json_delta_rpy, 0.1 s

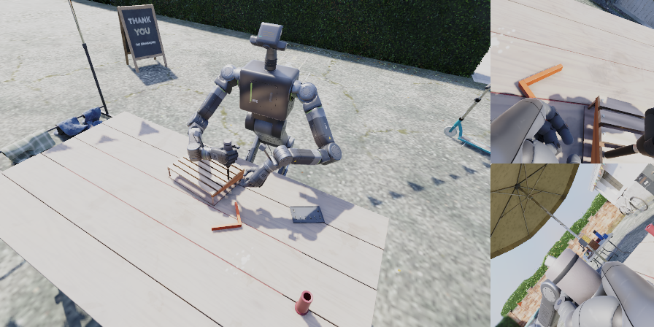R 448 52 249, -72 69 9, 70 70 17, 0, tips 37 65 102, 20 35 72, 5 34 72, -9 29 69, -21 28 67. L 496 90 124, -17 -79 -59, -92 -8 37, 5, tips 17 -33 106, 18 -62 108, 7 -44 74, -10 -41 66, -21 -39 59. Base. Camera 1292 431 948, -70 -29 -65, -42 90 5

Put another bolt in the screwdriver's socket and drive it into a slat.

{"right": {"position": {"x": -1.1, "y": 0.1, "z": -0.5}}}
